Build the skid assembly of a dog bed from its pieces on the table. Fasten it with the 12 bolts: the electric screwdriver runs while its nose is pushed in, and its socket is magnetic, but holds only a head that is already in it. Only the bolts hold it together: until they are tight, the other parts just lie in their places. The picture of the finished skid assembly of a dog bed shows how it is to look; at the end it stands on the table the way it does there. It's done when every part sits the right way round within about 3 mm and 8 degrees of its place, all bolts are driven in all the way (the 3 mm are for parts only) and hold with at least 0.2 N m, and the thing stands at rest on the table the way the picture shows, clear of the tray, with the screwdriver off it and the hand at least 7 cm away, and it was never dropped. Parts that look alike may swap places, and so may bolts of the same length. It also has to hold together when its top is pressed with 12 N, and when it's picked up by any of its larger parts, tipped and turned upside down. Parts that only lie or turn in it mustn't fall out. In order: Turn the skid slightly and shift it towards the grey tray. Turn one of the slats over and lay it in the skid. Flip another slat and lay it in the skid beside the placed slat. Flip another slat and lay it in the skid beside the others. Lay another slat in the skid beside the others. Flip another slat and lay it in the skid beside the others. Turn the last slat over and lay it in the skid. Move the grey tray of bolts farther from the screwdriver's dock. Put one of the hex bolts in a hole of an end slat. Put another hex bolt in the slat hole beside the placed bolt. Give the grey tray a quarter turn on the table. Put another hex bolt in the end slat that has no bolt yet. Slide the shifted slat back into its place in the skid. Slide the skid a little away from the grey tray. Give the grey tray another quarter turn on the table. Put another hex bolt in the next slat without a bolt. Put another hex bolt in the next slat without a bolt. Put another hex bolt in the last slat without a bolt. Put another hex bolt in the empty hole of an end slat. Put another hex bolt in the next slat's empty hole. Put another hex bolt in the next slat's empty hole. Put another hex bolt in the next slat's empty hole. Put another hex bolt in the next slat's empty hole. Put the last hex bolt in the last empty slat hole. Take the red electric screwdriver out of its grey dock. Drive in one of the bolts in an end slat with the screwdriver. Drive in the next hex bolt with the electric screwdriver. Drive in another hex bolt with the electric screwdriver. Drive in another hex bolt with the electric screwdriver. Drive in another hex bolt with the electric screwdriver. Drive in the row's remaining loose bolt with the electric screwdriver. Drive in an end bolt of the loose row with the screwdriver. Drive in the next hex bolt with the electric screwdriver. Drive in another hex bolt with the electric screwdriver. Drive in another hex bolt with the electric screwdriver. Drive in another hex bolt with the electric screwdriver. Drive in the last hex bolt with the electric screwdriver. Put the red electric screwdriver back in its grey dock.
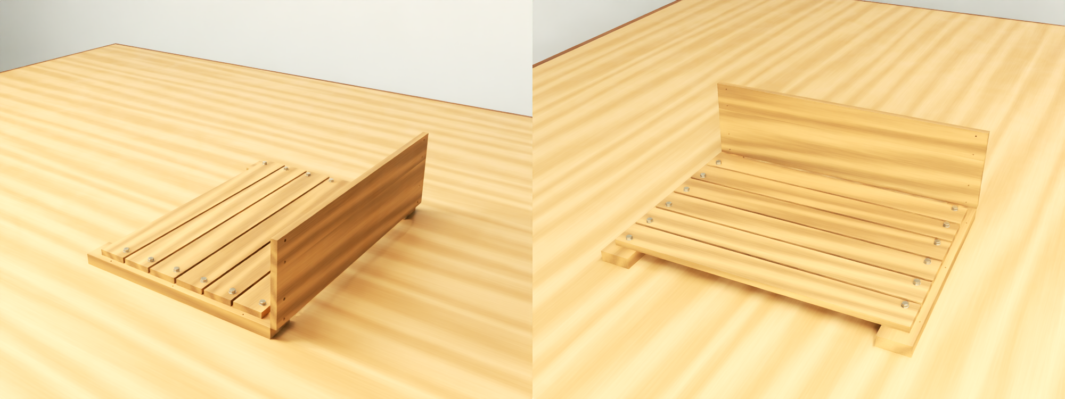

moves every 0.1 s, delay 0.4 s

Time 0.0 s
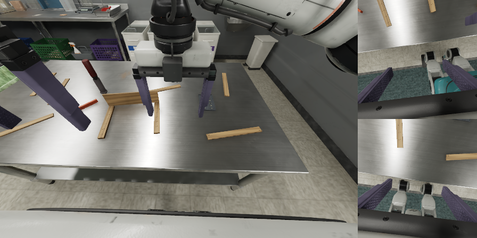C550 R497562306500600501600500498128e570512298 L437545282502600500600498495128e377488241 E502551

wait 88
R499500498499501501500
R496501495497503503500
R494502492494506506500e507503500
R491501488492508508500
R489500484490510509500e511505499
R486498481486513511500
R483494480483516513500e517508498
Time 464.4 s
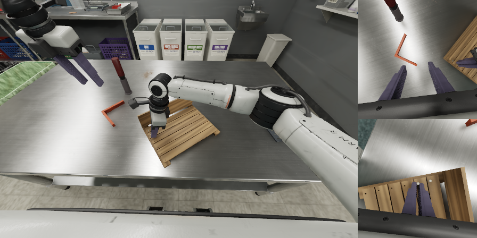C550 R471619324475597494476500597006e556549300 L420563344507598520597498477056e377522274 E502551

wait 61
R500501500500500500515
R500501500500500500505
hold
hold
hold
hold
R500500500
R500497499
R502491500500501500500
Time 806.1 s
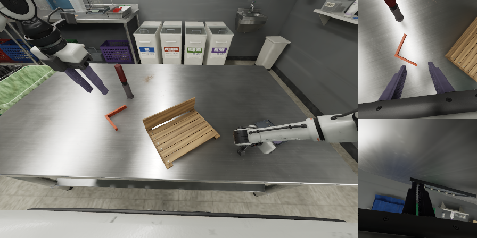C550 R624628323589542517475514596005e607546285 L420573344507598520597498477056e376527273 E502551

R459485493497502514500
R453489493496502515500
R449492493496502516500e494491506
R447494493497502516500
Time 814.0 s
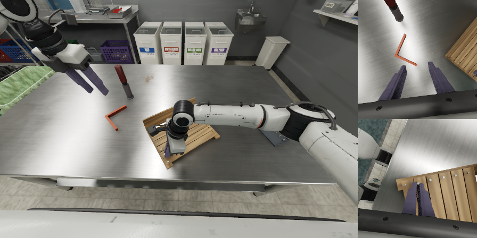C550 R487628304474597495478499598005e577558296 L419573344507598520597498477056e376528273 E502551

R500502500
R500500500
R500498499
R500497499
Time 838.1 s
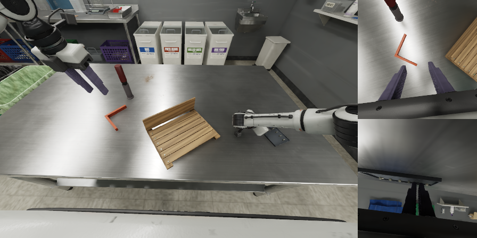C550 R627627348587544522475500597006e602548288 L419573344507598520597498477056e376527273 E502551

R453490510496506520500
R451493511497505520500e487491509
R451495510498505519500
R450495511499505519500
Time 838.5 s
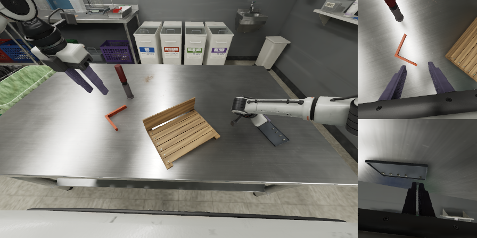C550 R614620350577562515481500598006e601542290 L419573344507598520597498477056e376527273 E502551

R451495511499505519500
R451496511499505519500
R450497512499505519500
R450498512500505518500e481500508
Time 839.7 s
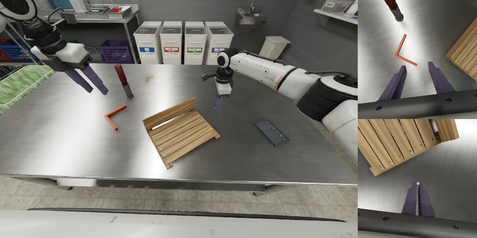C550 R547615365502600500506500600006e578543299 L419573344507598520597498477056e376527273 E502551

R482506505501501506500
R492504503501501503500
Re501497500
hold
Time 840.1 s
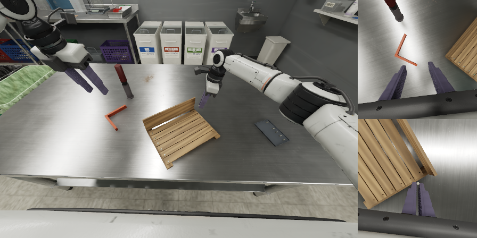C550 R528618370478598503513500599006e572547300 L419573344507598520597498477056e376527273 E502551

hold
hold
hold
hold
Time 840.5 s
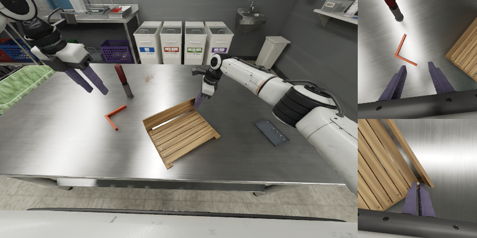C550 R525620371474597505515499599006e571548300 L420573344507598520597498477056e376527273 E502551

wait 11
R500504499
R500510499
R501515499
R500516500
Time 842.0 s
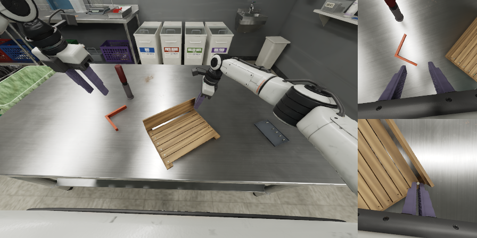C550 R525620371474597505515499599006e571548300 L420573344507598520597498477056e376528273 E502551

R499513500
R500509500
R500505501
R500502502
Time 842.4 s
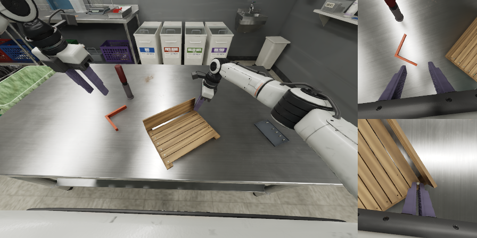C550 R525626371474597505514499599006e570550299 L419573344507598520597498477056e376528273 E502551

R499501501
hold
R499501499
R499501498
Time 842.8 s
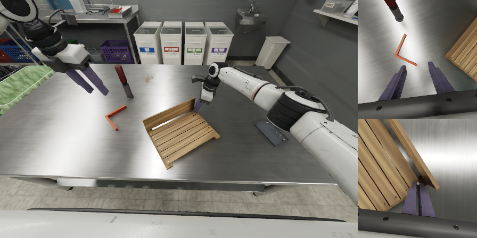C550 R525628371474597504514499599006e569552299 L420573344507598520597498477056e376528273 E502551

hold
R501500499
hold
R502500500
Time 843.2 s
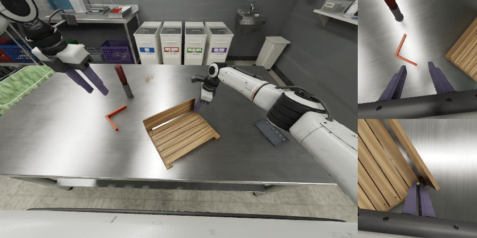C550 R525629371475597505515499599006e570552299 L420573344507598520597498477056e376528273 E502551

hold
R501500501
R501500502
R500500502
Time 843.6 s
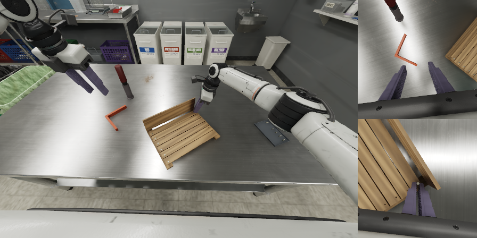C550 R525629371474597505515499599006e570552299 L420573344507598520597498477056e376528273 E502551

R500501501
R500501500
R500502500
R500501500
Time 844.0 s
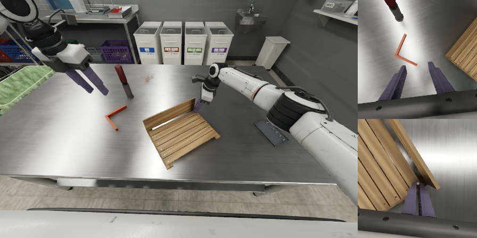C550 R525629371474596504514499599006e569552299 L420573344507598520597498477056e376528273 E502551

hold
hold
hold
hold
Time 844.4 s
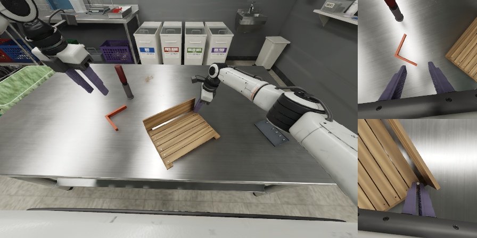C550 R525629371474597505514499599006e569552299 L420573344507598520597498477056e376528273 E502551

hold
R500501500500500500514
R500501500500500500505
hold
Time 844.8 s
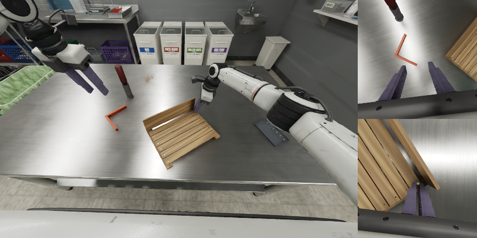C550 R525629371474597505514499599006e569552299 L420573344507598520597498477056e376528273 E502551

hold
hold
hold
hold
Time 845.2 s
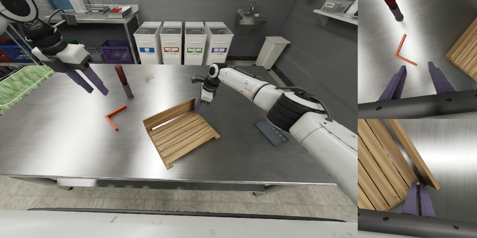C550 R525629371474597505515499599018e569552299 L420573344507598520597498477056e376528273 E502551

R500498500
R500495500
R506489499500499496500
R515484496500498492500
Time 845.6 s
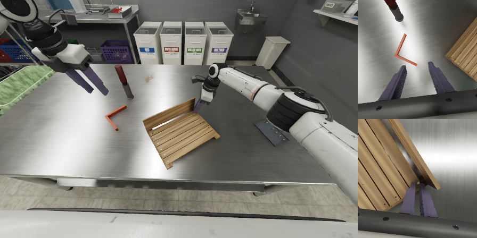C550 R525629371474597505514499599011e569552299 L420573344507598520597498477056e376528273 E502551

R528483493500497486500
R540486490500496479500
R549490488501496475500e515483500
R554494487502496474500
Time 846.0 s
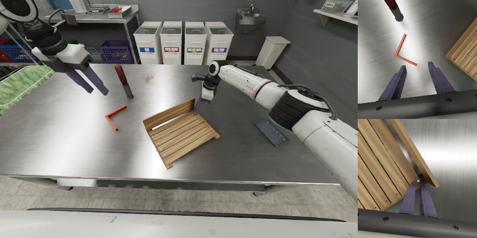C550 R528625370480598504513498599011e572549299 L420573344507598520597498477056e376528273 E502551

R557497487501495474500
R557499487501495475500
R556500486502496475500e516494496
R555501486503496476500
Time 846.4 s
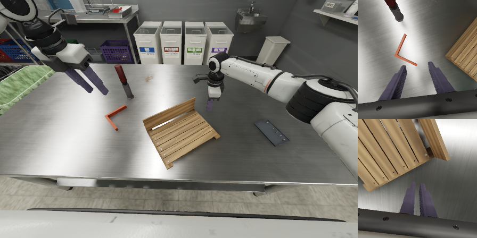C550 R549619365515599507505493600011e579542299 L419573344507598520597498477056e376527273 E502551

R555501487503496476500
R554501487503496476500
R553503486504496476500e511503495
R552505486505496476500
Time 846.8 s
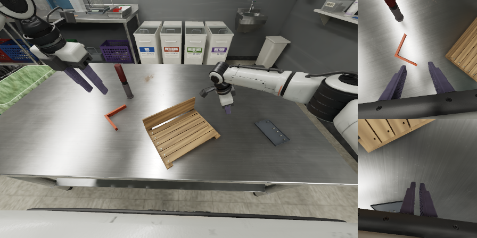C550 R574617359550586512495489599011e587539297 L419572344507598520597498477056e376527273 E502551

R547508488504496478500
R540512490504497482500
R529512493503498487500
R518510495501499492500
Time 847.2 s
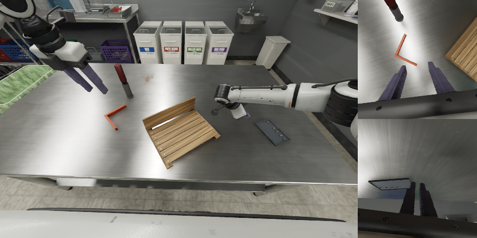C550 R598619353576561521484486598011e593541294 L420572344507598520597498477056e376527273 E502551

R508506497501499496500
hold
hold
R500500500
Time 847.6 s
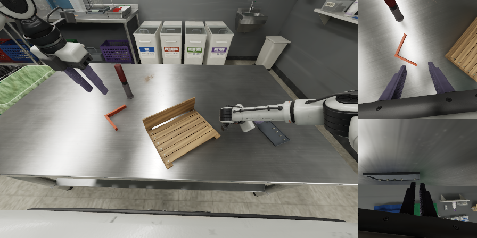C550 R611623350586543526477486596011e594547293 L419572344507598520597498477056e376527273 E502551

hold
hold
hold
hold
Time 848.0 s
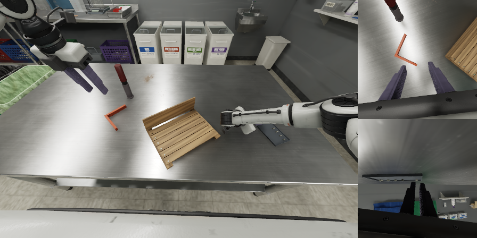C550 R612624349587542527476486596011e594548292 L419572344507598520597498477056e376527273 E502551

hold
hold
hold
hold
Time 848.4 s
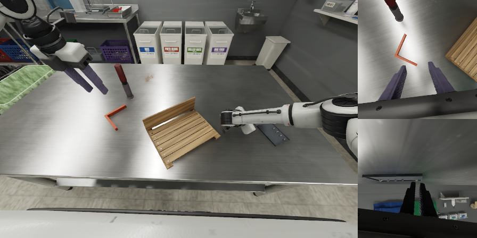C550 R612624349587542527476486596011e594548292 L419572344507598520597498477056e376527273 E502551

hold
hold
hold
hold
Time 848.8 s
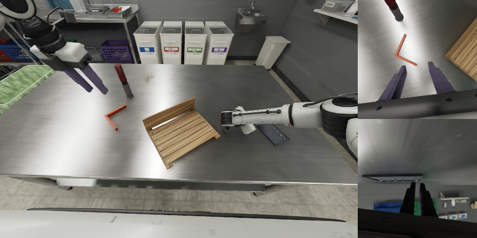C550 R612624349587542527477486596011e594548292 L420572344507598520597498477056e376527273 E502551

hold
hold
hold
hold
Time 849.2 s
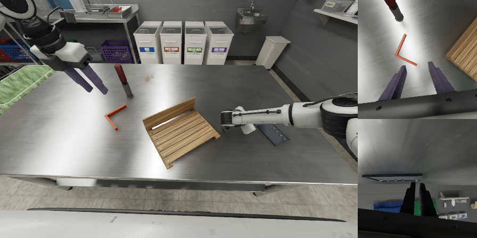C550 R612624349587542527477486596011e594548292 L420572344507598520597498477056e376527273 E502551

hold
hold
hold
hold
